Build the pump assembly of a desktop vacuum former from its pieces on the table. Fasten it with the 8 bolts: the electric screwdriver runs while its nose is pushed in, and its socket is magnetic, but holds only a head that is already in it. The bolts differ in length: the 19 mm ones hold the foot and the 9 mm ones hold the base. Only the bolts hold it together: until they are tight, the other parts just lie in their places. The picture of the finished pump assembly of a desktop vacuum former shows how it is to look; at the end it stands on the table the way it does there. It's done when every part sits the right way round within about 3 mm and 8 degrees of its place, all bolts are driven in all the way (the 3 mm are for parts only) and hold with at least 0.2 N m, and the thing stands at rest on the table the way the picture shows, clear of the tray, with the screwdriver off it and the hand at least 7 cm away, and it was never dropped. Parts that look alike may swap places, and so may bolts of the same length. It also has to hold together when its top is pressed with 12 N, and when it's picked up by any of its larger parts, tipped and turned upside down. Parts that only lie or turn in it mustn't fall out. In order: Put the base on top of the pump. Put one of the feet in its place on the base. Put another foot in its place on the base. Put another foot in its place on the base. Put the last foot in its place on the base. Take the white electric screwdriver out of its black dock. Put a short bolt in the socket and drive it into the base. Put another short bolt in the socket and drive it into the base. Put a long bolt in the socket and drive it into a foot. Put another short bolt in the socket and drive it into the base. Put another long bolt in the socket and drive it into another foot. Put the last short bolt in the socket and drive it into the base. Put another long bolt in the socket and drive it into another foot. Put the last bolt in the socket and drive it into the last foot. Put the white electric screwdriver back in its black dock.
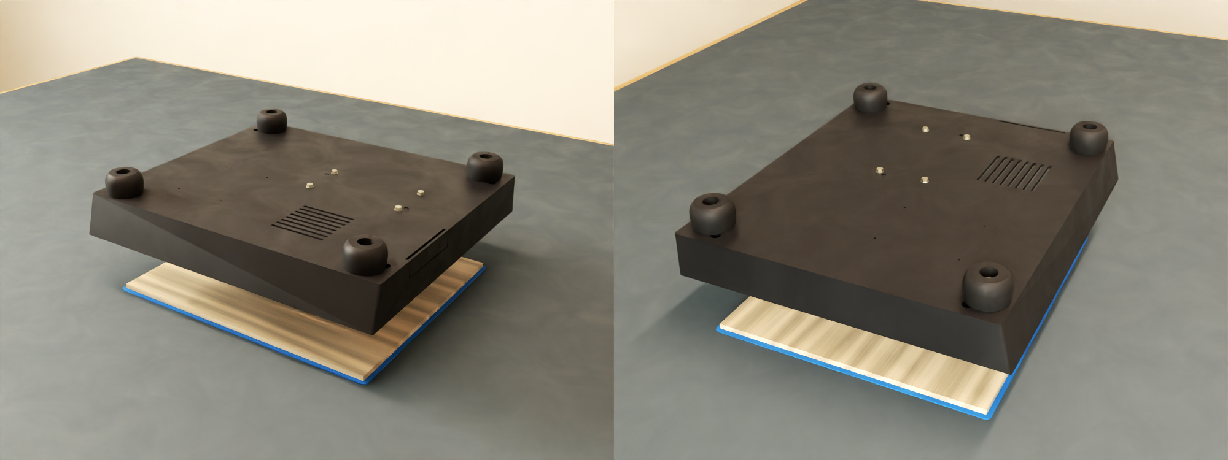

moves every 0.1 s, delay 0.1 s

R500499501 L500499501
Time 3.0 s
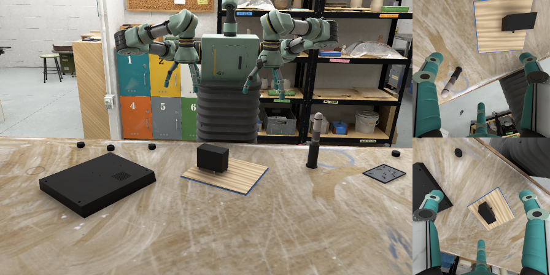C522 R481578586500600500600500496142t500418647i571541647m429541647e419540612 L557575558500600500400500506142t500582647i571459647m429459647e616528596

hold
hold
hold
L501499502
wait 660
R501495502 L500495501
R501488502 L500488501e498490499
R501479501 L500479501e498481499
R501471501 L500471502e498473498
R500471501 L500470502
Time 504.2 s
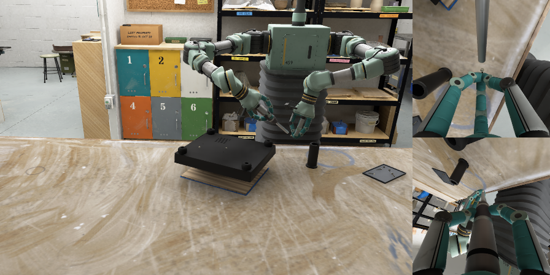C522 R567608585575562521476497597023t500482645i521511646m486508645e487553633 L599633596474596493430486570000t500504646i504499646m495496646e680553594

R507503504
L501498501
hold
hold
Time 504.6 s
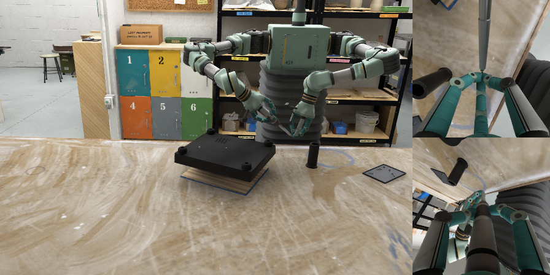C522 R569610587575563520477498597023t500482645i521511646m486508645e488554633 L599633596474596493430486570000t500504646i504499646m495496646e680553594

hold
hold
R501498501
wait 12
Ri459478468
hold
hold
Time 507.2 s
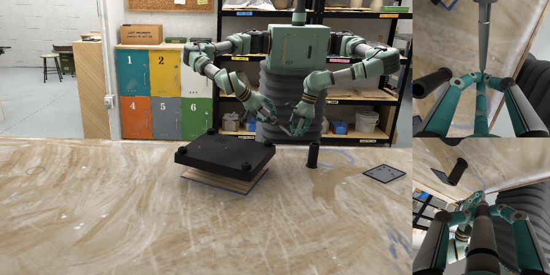C522 R569611587575563520477498597023t500482645i521511646m486508645e488554633 L599633596474596493430486570000t500504646i504499646m495496646e680553594

hold
hold
R501499501
hold
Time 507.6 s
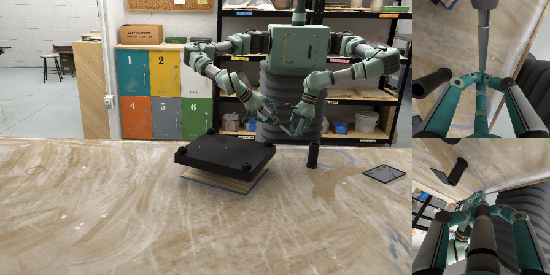C522 R570611587575563520476498597023t500482645i521511646m486508645e488555632 L599633596474596493430486570000t500504646i504499646m495496646e680553594

R502498500m537483469
R503497501
hold
R502497503
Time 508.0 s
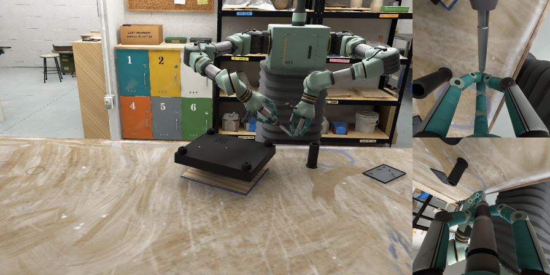C522 R570611586575563520477498597023t500482645i521511646m486508645e488555632 L599633596474596493430486570000t500504646i504499646m495496646e680553594

R501498503
hold
R500499502
R500500502
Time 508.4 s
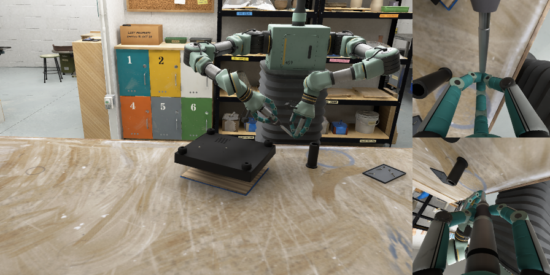C522 R571611587575563520476498597023t500482645i521511646m486508645e488555632 L599633596474596493430486570000t500504646i504499646m495496646e680553594

R501500501
hold
R502499500
R502498500
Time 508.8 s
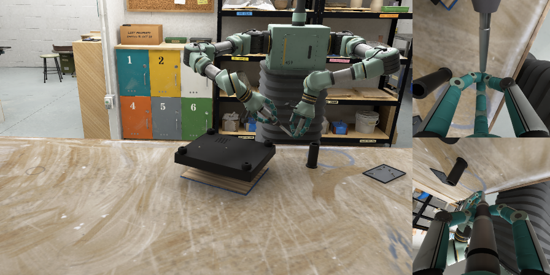C522 R570611587575563520477498597023t500482645i521511646m486508645e488555633 L599633596474596493430486570000t500504646i504499646m495496646e680553594

R502498501
hold
R502498502
R502498502
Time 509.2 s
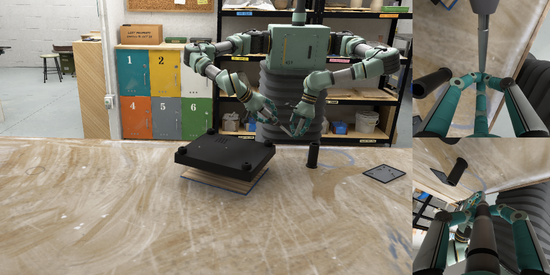C522 R571612587575563520477498597023t500482645i521511646m486508645e488555632 L599633596474596493430486570000t500504646i504499646m495496646e680553594

R502498502
hold
R502499502
hold
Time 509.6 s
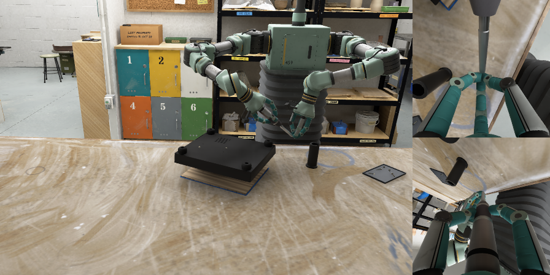C522 R571612587575563520477498597023t500482645i521511646m486508645e488555632 L599633596474596493430486570000t500504646i504499646m495496646e680553594

hold
R502499501
hold
hold
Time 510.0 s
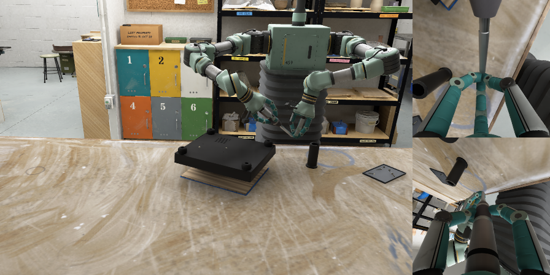C522 R571612587575563520477498597023t500482645i521511646m486508645e488555632 L599633596474596493430486570000t500504646i504499646m495496646e680553594

hold
hold
R500497501
R499496501
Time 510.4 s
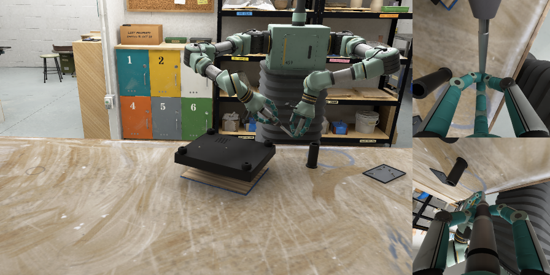C522 R571612587575563520477498597023t500482645i521511646m486508645e488555632 L599633596474596493430486570000t500504646i504499646m495496646e680553594

R497494500
R495492499i459477467
R492489498
R488486498
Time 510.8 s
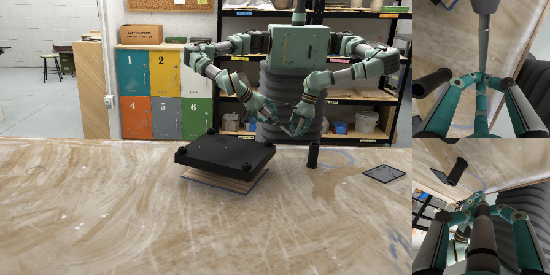C522 R571611587575563520477498597023t500482645i521511646m486508645e488555633 L599633596474596493430486570000t500504646i504499646m495496646e680553594

R487485497
R488486498
R492490499
R496493500
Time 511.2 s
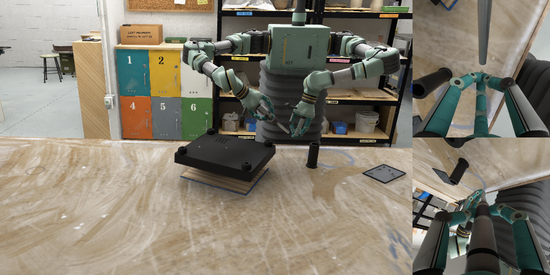C522 R566607586575563520477498597023t500482645i521511646m486508645e487553634 L599633596474596493430486570000t500504646i504499646m495496646e680553594

hold
hold
L501499501
hold
hold
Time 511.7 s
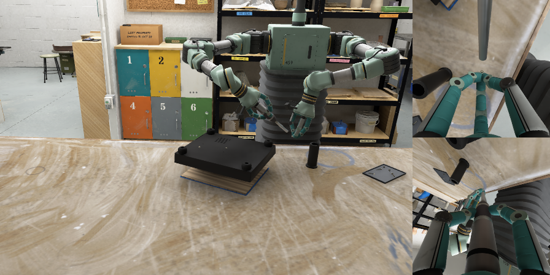C522 R565606585575563520477498597023t500482645i521511646m486508645e486552634 L599633596474596493430486570000t500504646i504499646m495496646e680553594

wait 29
Ri458478467
hold
hold
hold
Ri459477467
hold
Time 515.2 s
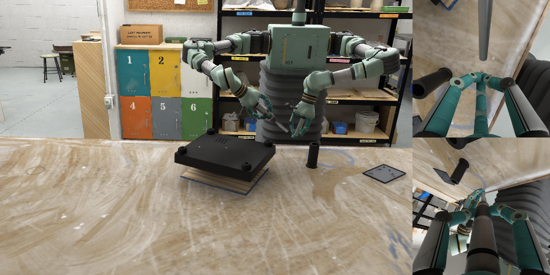C522 R565606585575563520477498597023t500482645i521511646m486508645e486552634 L599633596474596493430486570000t500504646i504499646m495496646e680553594

hold
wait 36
Rm537484470
hold
hold
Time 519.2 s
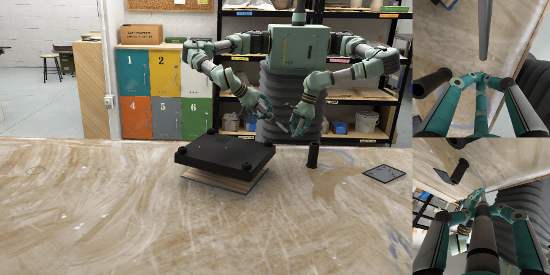C522 R565606585575563520477498597023t500482645i521511646m486508645e486552634 L599633596474596493430486570000t500504646i504499646m495496646e680553594

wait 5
Rm536483470
hold
hold
hold
hold
R501499501
R504501500501500500500
R507505499503499500500
R512510498505499500500
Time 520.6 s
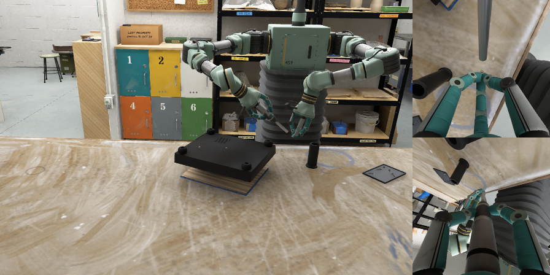C522 R565607585575563520476497597023t500482645i521511646m486508645e487552634 L599633596474596493430486570000t500504646i504499646m495496646e680553594

R514513497506498500500
R514512499505499500500e515506483
R511508500
R507503502
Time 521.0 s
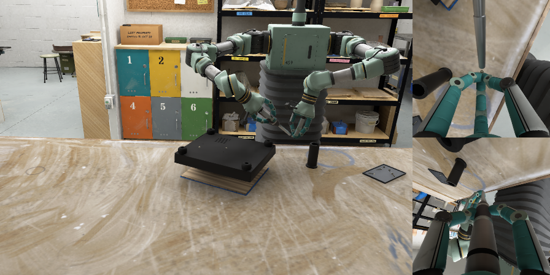C522 R569611584575561525475492596023t500482645i521511646m486508645e490555629 L599633596474596493430486570000t500504646i504499646m495496646e680553594

R504500502 L501498502
hold
hold
hold
R501498501
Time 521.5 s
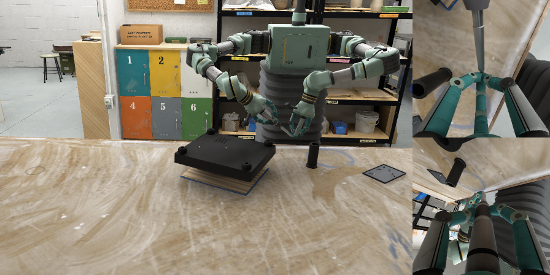C522 R570612584575561525475491596023t500482645i521511646m486508645e491555629 L599633596474596492430486570000t500504646i504499646m495496646e680553594

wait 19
R502498502
R503499502
R504500503
hold
R503500502
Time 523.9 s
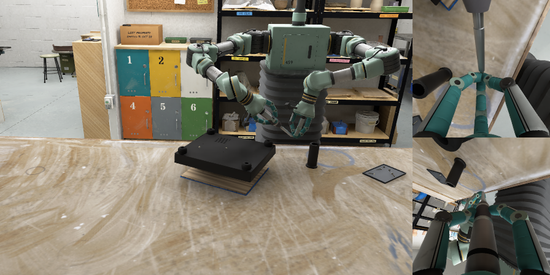C522 R571612585575561525475491596023t500482645i521511646m486508645e491555628 L599633596474596493430486570000t500504646i504499646m495496646e680553594

hold
hold
hold
R502498500
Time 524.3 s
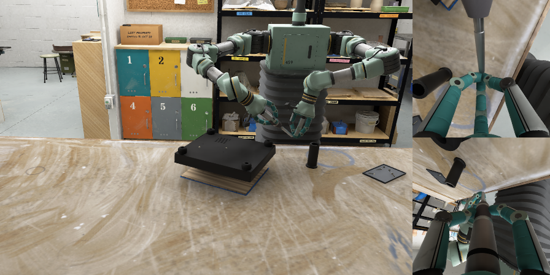C522 R571613585575561525475491596023t500482645i521511646m486508645e492555628 L599633596474596493430486570000t500504646i504499646m495496646e680553594

hold
R502497501
R502497502t500528482
R501497503
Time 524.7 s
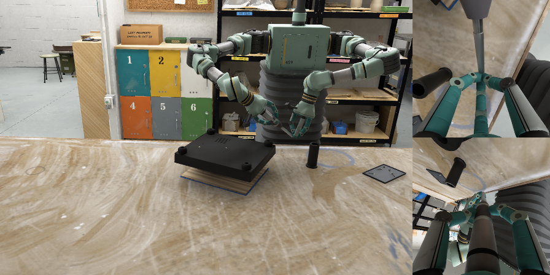C522 R572613585575561525475491596023t500482645i521511646m486508645e492555628 L599633596474596493430486570000t500504646i504499646m495496646e680553594

hold
R500499503
R500499502i458478466
R500499501
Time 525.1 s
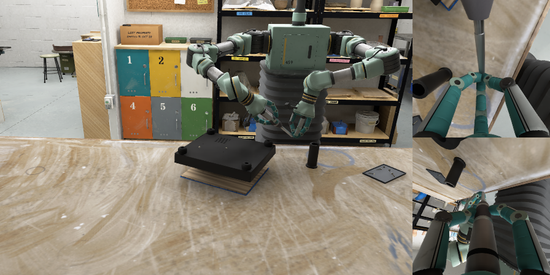C522 R572613585575561525475491596023t500482645i521511646m486508645e492555628 L599633596474596492430486570000t500504646i504499646m495496646e680553594

hold
R501499500
R502498500
hold
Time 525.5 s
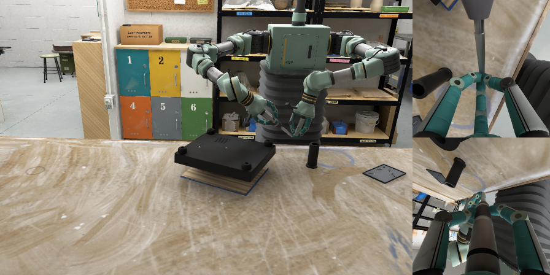C522 R571613585575561525475491596023t500482645i521511646m485508645e491556628 L599633596474596493430486570000t500504646i504499646m495496646e680553594

R502498501
R502498502i459477466m537484470
hold
Lt500470476
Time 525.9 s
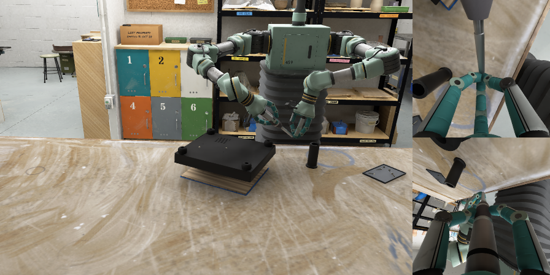C522 R572613585575561525475491596023t500482645i521511646m486508645e492556628 L599633596474596493430486570000t500504646i504499646m495496646e680553594

R501498502
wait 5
R502499501
hold
hold
R501498501
R500497501
R498495501
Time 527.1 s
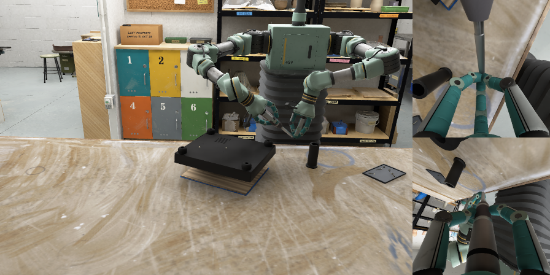C522 R572613585575561525475491596023t500482645i521511646m486508645e492556628 L599633596474596493430486570000t500504646i504499646m495496646e680553594

R496493499
R493490498
R489487496
R487486496
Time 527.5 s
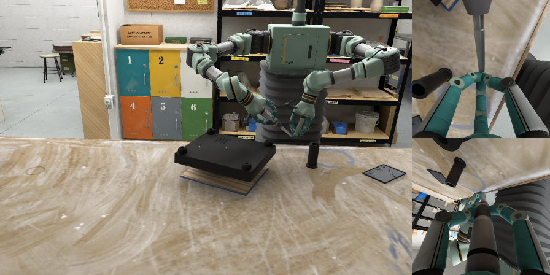C522 R570612584575561525475491596023t500482645i521511646m486508645e491555629 L599633596474596492430486570000t500504646i504499646m495496646e680552594

R488487496
R491490498 L501500501i464519462
R495493499
hold
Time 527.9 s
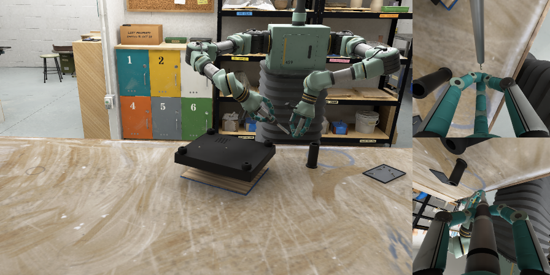C522 R567609583575561525475491596023t500482645i521511646m486508645e490553629 L599633596474596493430486570000t500504646i504499646m495496646e680553594

hold
hold
hold
hold
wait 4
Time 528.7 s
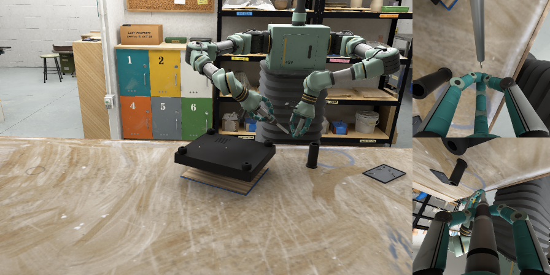C522 R566608583575561525475491596023t500482645i521511646m486508645e490553629 L599633596474596493430486570000t500504646i504499646m495496646e680553594

hold
hold
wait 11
Ri459477466
hold
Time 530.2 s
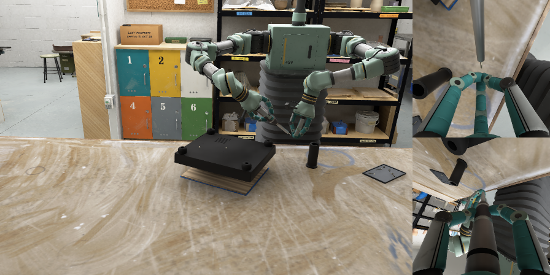C522 R566608583575561525475491596023t500482645i521511646m486508645e490553629 L599633596474596493430486570000t500504646i504499646m495496646e680553594

hold
hold
hold
Ri458477466
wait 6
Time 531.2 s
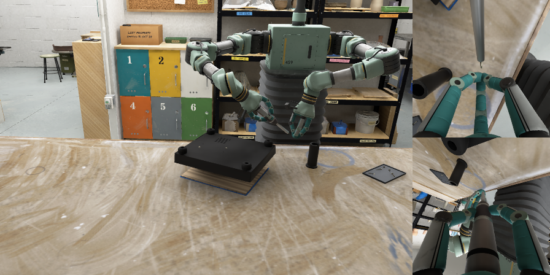C522 R566608583575561525475491596023t500482645i521511646m486508645e490553629 L599633596474596493430486570000t500504646i504499646m495496646e680553594

hold
hold
hold
hold
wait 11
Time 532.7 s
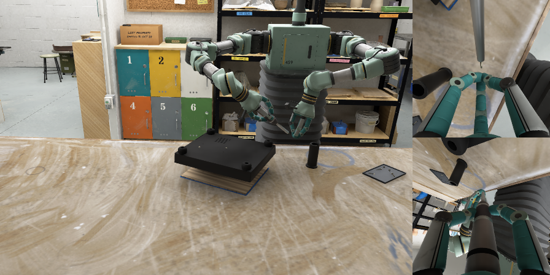C522 R566608583575561525475491596023t500482645i521511646m486508645e490553629 L599633596474596493430486570000t500504646i504499646m495496646e680553594

hold
hold
hold
hold
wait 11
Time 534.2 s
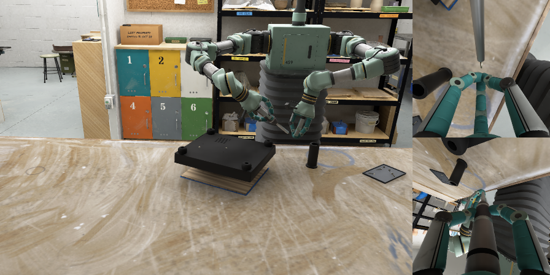C522 R566608583575561525475491596023t500482645i521511646m486508645e490553629 L599633596474596493430486570000t500504646i504499646m495496646e680553594

R501497501 L502499502t500471477i465519463m537522462
R501494499499500503500 L507498503500499500500t500480485i474514476m528517475
R501488496498500506500 L513498503501496500500t500497496i493502494m508506493
R502479491496500512500 L519499500502488500500t500509501i507494501m494498500
R502470486494500518500 L523500497504480501500t500508501i507494501m494496500
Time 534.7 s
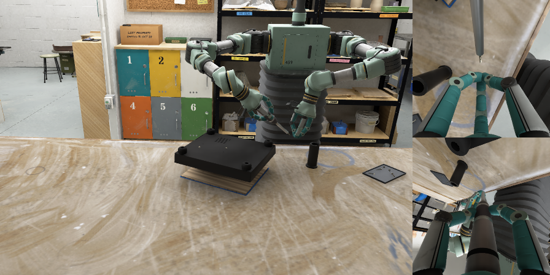C522 R566607582573564524475491597023t500482645i521511646m486508645e491552629 L601633596474596492428486568000t500506646i505499645m494497646e681553594

R502462480491500524500 L527500493506471502500
R502456476489500529500 L529500490507466503500i504497501
R502455473488500533500 L532500488508462503500t500501500
R503456472487500535500e543437477 L532500487508461503500m499500500
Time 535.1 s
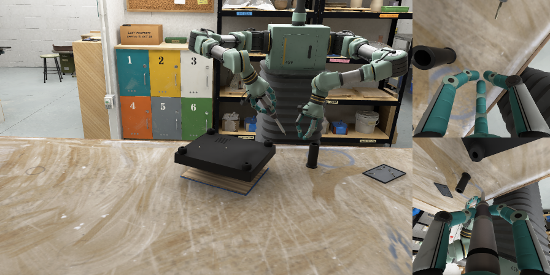C522 R565596575554582518477494597023t500482645i521511646m486508645e494540625 L609633594475596491411481542011t500513647i512494646m489493646e689555596

R503460471487500535500 L532500487508460503500
R502466472487500534500 L532500487508460503500
R502477476489501529500 L532499487507460503500
R502490481491500523500 L532499487507460503500
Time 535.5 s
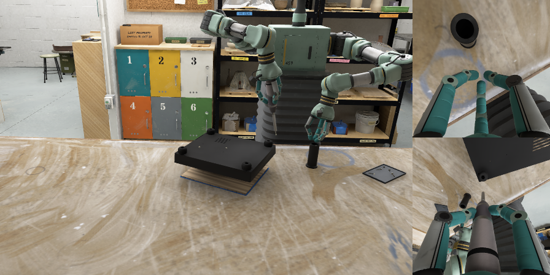C522 R565587567524597507478498598023t500482645i521511646m486508645e507521619 L617634589476596489403476505012t500514647i512493647m488493646e699559599

R501501489494500515500 L531500487507460504500
R500507495497500508500 L530500487507460504500
R499506499 L530500487507460504500
L530500488507460504500
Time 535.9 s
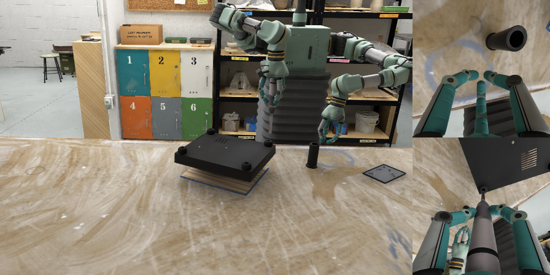C522 R565586561504600500479501598023t500482645i521511646m486508645e517514615 L628634584478597487414474456012t500514647i512493647m488493646e708563604

L531500488507460504500
L531500487506460504500e520506514
R501498502 L531500487506460505500
L531500486506460505500
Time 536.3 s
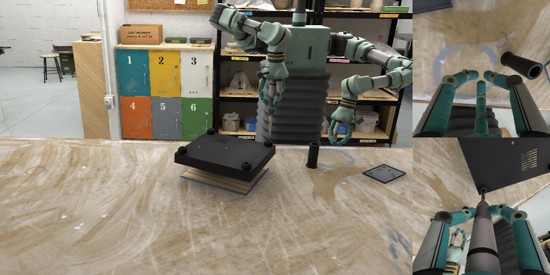C522 R565587561503600499479501598023t500482645i521511646m486508645e517515615 L638634579480597485443475422012t500514647i512493647m488493646e716566609

L531500487506460505500
L532500487506460505500
L531500487506460506500
L531500487505460506500
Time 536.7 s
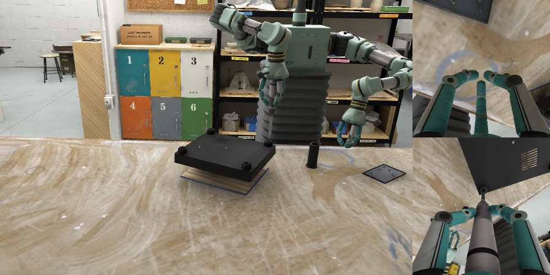C522 R565587561503600499479501598023t500482645i521511646m486508645e517515615 L648635574481597483483480404012t500514647i512493647m488493646e722568613

L531500487505460506500
L531500487505460506500
L532500487505460506500
L531500487505460506500
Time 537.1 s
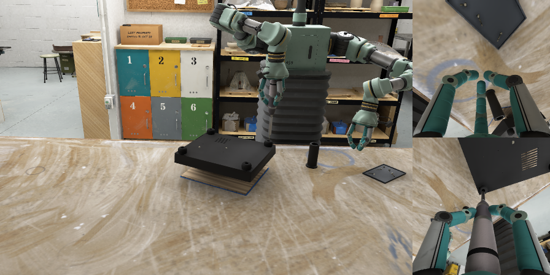C522 R565587561503600499479501598023t500482645i521511646m486508645e517515615 L657635570483597481522485404012t500514647i512493647m488493646e727571618

L531500487505460507500
L530500487505460507500
L530500487504460507500
L530500487504461507500
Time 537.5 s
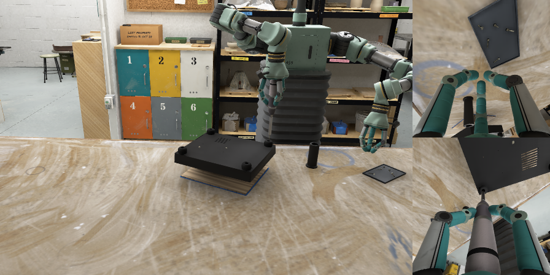C522 R565587561503600499479501598023t500482645i521511646m486508645e517515615 L668636565484597479567495425012t500514647i512493647m488493646e731573623

L530500487504461507500
L531500487504460508500
L531500487504460508500e505503507
L530501488503461508500
